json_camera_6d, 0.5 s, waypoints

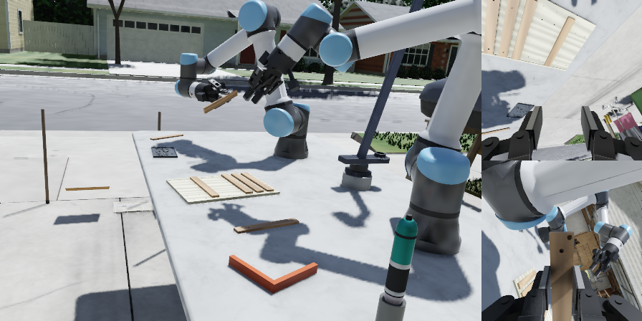R -65 -265 1704, 72 23 -66, -18 -85 -50, 22. L 39 -193 1211, -61 72 33, -53 -7 -85, 42. Camera 443, 7 -96 -26
{"right": {"position": [-0.065, -0.265, 1.704], "rotation": [0.672, -0.476, 0.567, -0.180, -0.848, -0.499], "gripper": 0.022}, "left": {"position": [0.039, -0.193, 1.211], "rotation": [0.588, 0.690, -0.422, -0.529, -0.066, -0.846], "gripper": 0.042}}

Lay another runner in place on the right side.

{"right": {"position": [-0.075, -0.265, 1.608], "rotation": [0.307, -0.779, 0.547, -0.638, -0.595, -0.489], "gripper": 0.000}, "left": {"position": [0.020, -0.222, 1.327], "rotation": [0.247, 0.807, -0.537, -0.672, -0.256, -0.694], "gripper": 0.042}}
